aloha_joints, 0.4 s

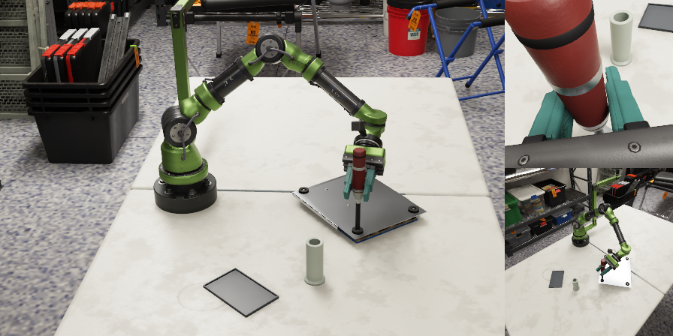R joints -17 48 -28 84 -70 83 -82, 454 -207 146, -19 -88 -44, -98 21 -1, 34. Camera 422 -1718 1019, -12 87 -47, 99 11 -4
[-0.296, 0.842, -0.494, 1.474, -1.227, 1.450, -1.434, 0.36]

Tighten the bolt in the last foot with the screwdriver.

[-0.293, 0.845, -0.490, 1.477, -1.224, 1.443, -1.430, 0.00]
